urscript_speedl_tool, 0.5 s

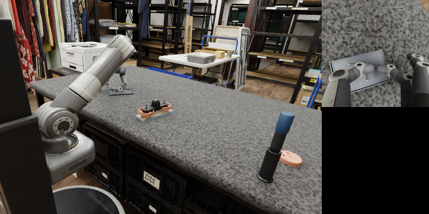R -267 411 1165, -6 92 -39, -99 -9 -7, 3, tips 0 -15 158, 30 95 176, 0 12 160, -30 99 174. Base. Camera 427, 3 40 92, 100 -7 0

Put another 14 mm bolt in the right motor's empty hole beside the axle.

speedl(in_tool([0.001, -0.001, -0.028, 0.00, 0.00, 0.00]), a=5)
rq_move(249)
set_thumb([0.000, 0.000, 0.000])
set_index([0.000, 0.000, 0.000])
set_middle([0.000, 0.000, 0.000])
set_ring([0.000, 0.000, 0.000])
set_base([0.000, 0.000, 0.000])
